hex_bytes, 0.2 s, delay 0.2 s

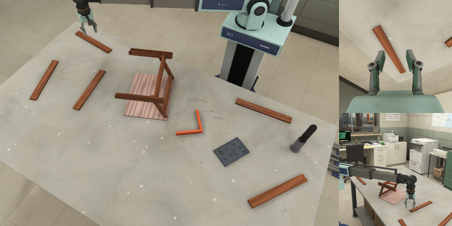R -449 1015 1230, 0 100 -2, -86 -1 -51, 50. Base. Camera 1177, 0 83 55, 100 0 0

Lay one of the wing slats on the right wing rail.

6867529A881580768E7BA800800800
